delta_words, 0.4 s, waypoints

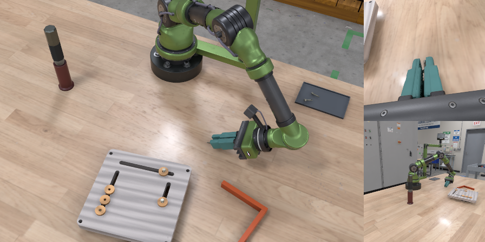R 101 928 691, -82 48 29, 34 0 94, 8. Camera 957, 0 77 64, 100 -1 0

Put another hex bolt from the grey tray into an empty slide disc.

R left 53 up 45 near 31 tipnear 6 cw 5 tipright 14 close 8
